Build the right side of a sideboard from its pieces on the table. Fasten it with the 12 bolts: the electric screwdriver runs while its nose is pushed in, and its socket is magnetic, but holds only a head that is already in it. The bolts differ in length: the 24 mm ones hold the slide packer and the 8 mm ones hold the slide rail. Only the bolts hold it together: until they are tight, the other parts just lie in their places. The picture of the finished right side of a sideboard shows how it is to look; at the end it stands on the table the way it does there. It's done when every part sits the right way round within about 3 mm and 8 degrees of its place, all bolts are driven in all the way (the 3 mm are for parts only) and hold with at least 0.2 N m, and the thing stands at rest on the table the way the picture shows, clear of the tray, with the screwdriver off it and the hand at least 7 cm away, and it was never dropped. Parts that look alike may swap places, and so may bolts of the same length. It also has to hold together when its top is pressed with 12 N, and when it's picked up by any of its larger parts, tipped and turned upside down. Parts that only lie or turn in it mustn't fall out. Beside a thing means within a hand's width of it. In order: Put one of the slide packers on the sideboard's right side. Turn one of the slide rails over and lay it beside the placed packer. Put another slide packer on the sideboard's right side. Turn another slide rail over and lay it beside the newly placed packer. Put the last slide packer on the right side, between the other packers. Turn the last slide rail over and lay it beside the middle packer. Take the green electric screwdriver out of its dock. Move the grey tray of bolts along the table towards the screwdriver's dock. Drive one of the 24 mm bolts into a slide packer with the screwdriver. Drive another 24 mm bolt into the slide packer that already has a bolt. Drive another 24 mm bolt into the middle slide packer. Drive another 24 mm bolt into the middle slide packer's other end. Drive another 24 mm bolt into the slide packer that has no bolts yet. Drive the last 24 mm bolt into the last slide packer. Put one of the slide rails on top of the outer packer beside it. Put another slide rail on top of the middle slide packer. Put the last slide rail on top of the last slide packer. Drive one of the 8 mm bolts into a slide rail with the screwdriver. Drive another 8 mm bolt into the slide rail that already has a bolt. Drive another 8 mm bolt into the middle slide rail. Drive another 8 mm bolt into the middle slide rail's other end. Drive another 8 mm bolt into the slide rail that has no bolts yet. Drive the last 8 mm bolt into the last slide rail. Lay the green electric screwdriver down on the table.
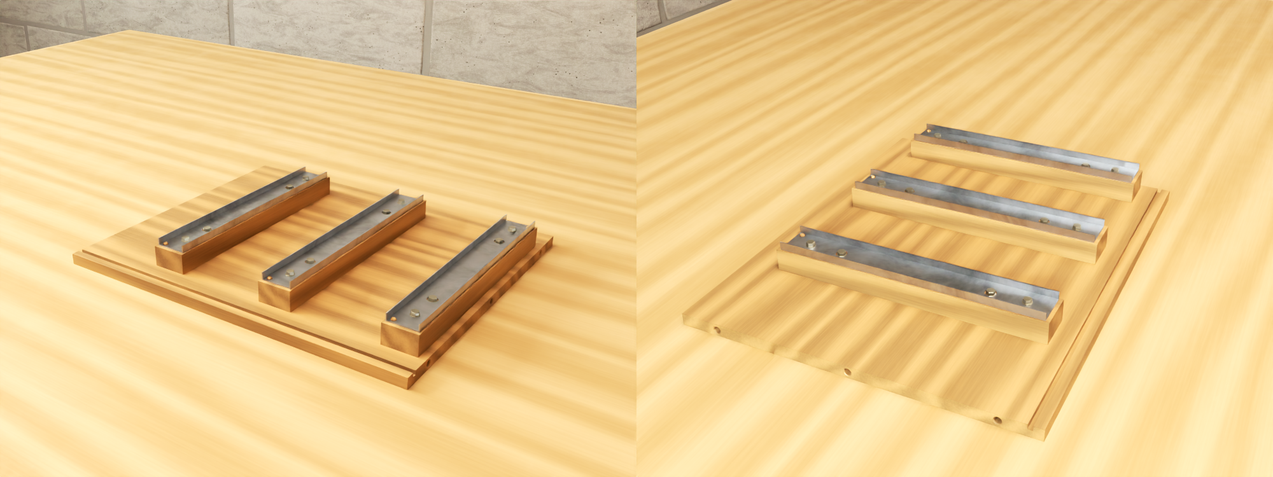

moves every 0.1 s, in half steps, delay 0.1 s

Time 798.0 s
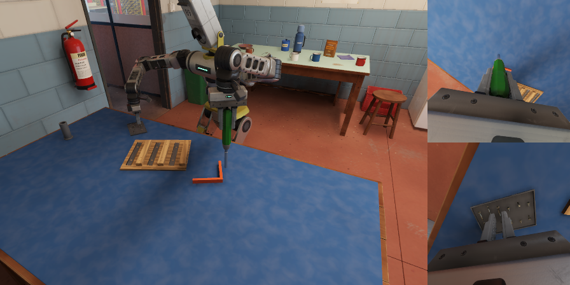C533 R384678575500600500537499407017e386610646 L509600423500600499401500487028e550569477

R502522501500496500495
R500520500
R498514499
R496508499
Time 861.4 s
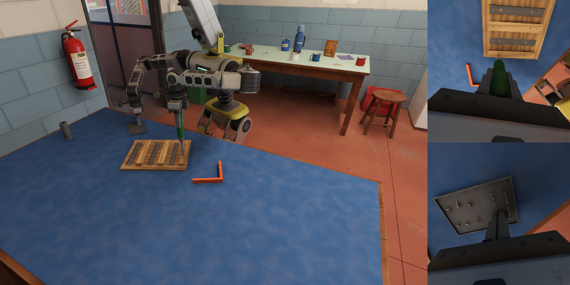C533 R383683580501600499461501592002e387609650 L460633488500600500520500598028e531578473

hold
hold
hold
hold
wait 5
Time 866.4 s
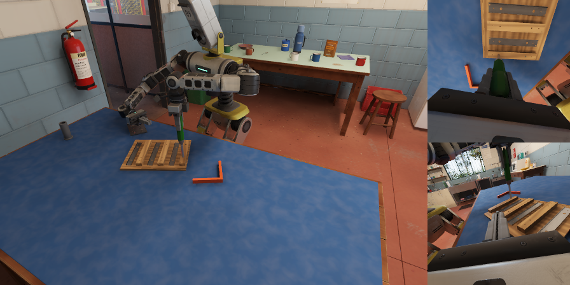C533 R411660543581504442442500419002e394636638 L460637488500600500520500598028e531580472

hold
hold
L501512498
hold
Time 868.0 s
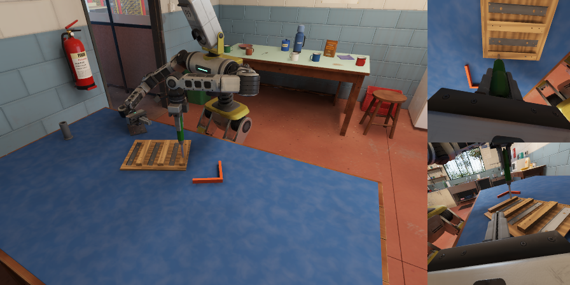C533 R411660543581505442442500419002e394636638 L460637488500600500520500598028e530581472

hold
L501512498
hold
hold
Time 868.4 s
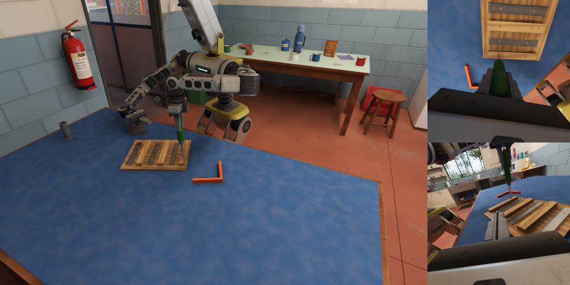C533 R411660543581505442442500419002e394636638 L460638488500600500520500598028e530581472

L500512500
hold
hold
hold
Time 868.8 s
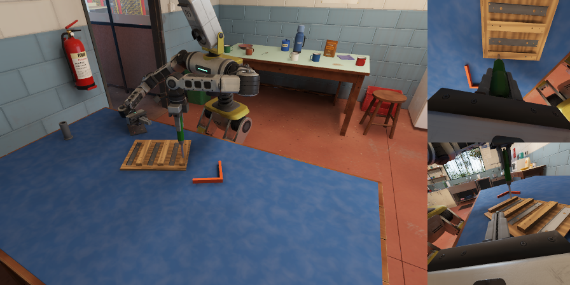C533 R411660543581505442442500419002e394636638 L460638488500600499520501598028e530581472

L501512498
hold
hold
hold
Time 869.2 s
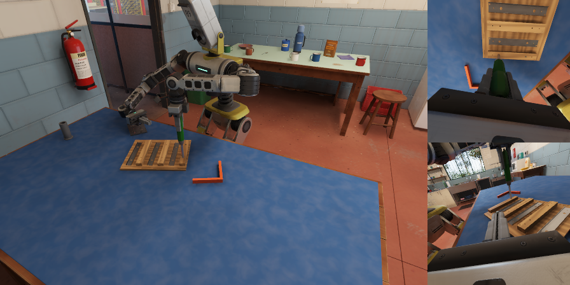C533 R411660543581505442442500419002e394636638 L460638488500600500520500598028e530581472

hold
hold
hold
hold
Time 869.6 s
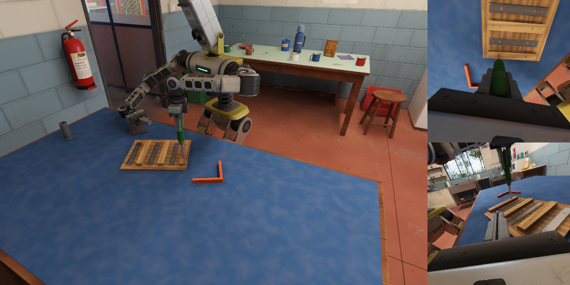C533 R411660543581505442442500419002e394636638 L460638488500600500519500598028e531581472

hold
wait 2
L500510500
L502500501500494500500
L502490501500490500500e502488501
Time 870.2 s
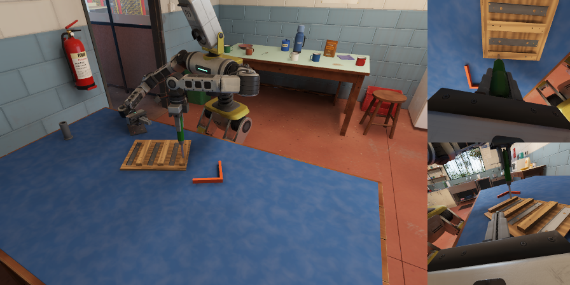C533 R411660543581505442442500419002e394636638 L460638488500600499519501598028e530581472

L500486500
L500484500
hold
hold
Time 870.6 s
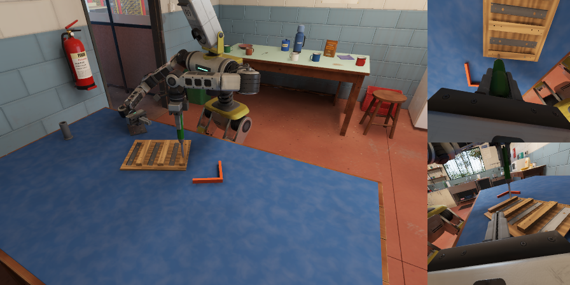C533 R411660543581505442442500419002e394635638 L460635488500600500515500599028e531579472

hold
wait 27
L500490500
L500472500
L491458511
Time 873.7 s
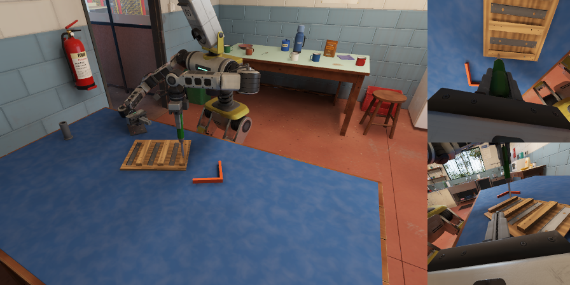C533 R411660543581505442442500419002e394635638 L460633488500600500515500599028e531578473

R500500500 L470456535
L450462555
L439470566
L437476570500502500500e424474527
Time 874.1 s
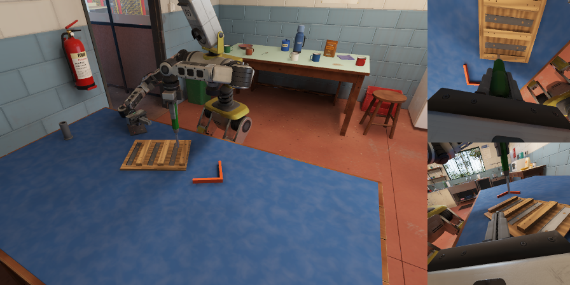C533 R411660543581505442442500419002e394635638 L453625496500600499515501599028e523574474

L439478572
L437478570
L437478570500502503500
L437480570
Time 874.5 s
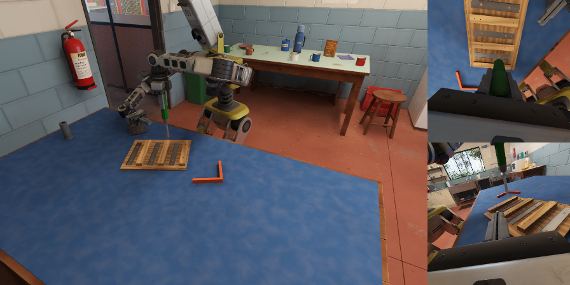C533 R411660543581505442442500419002e394635638 L439621512501600499516501599028e506569481

L437480570500502500500
L437478570
R500500500 L437478570500502500500
L437480570
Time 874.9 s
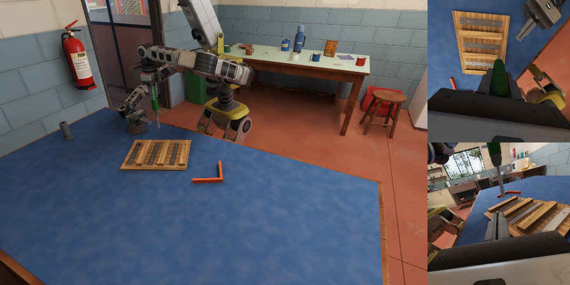C533 R411660543581505442442500419002e394635638 L425616527501600499518501598028e490567493

L439480569500502503500
L445484561
L461496543499502502500
L478504523500502500500
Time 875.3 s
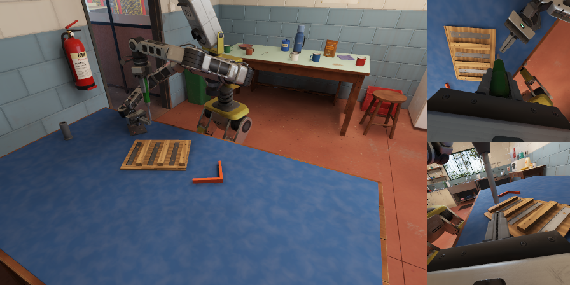C533 R411660543581505442442500419002e394635638 L412613542500600500519500598028e477566508

L492504506
hold
R500498500
hold
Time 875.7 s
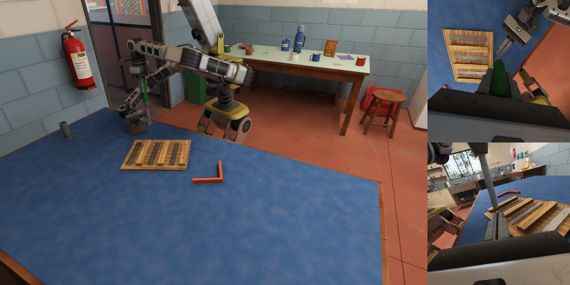C533 R411660543581505442442500419002e394635638 L410614543500600500520500598028e474567512

hold
L500498500
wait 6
L500502500
L500510500
L500512500
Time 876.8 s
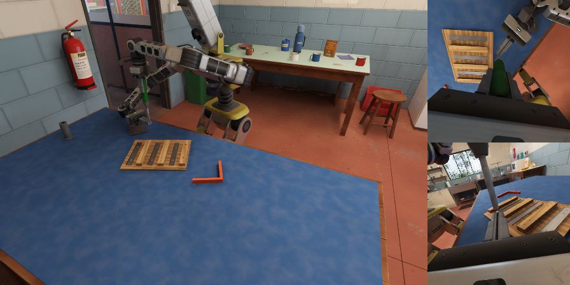C533 R411660543581505442442500419002e394635638 L410615543500600500520500598028e474568511

L500510500
L500504500
L498502499
hold
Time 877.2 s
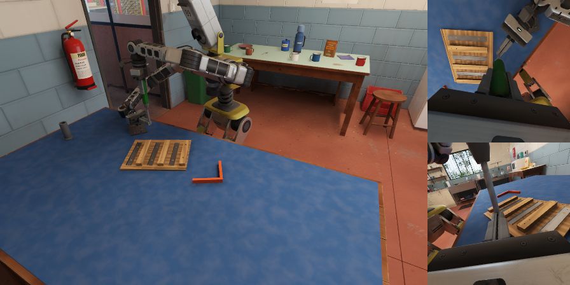C533 R411661543581505442442500419002e394635638 L410617543500600500520500598028e474568511

L504500501
L505500504
L500500506
L497500503
